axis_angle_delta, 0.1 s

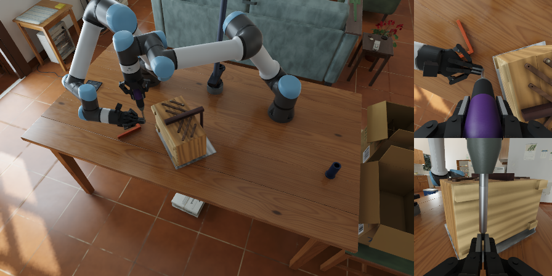R 470 -240 120, -26 96 -11, 97 26 1, 2. L 465 -217 302, 0 0 -100, -50 87 0, 35. Camera 1204 375 1169, -57 -20 -80, -34 94 0

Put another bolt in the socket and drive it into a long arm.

right position: 0.0 0.0 0.1; rotation: 0.93 0.37 0.00 0.2; gripper: 0.0
left position: 0.0 0.0 -0.3; rotation: -0.72 0.69 -0.08 0.1; gripper: 2.6
